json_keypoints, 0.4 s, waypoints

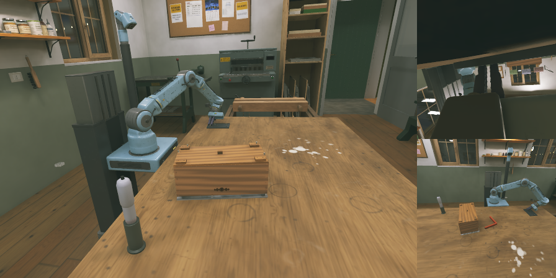R 359 392 19, -13 -80 -58, 99 -16 0, 6. Base. Camera 661 -1092 479, -20 91 -35, 98 19 -5
{"arm": {"points": [374.2, 488.3, 89.5, 345.8, 394.2, 19.3, 371.5, 390.1, 19.2]}, "base": [0.0, 0.0, 0.000]}

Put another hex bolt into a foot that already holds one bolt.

{"arm": {"points": [442.6, 314.8, 164.9, 402.0, 254.3, 68.7, 424.9, 244.2, 68.7]}}
